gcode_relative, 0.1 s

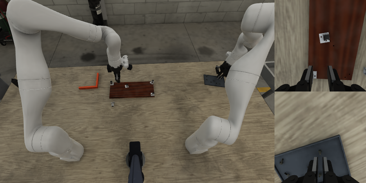R 511 -642 44, 0 0 -100, -53 -85 0, 8. L 487 91 100, 0 0 -100, -100 -4 0, 26. Camera -90 -4 813, 55 -3 -84, -5 -100 0

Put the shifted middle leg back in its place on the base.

T1 G91 G1 X-0.1 Y-0.1 Z0.0 A0.0 B0.0 C0.0 S9.0
T2 G91 G1 X-3.5 Y-8.2 Z1.3 A-0.5 B0.0 C0.3 S25.9
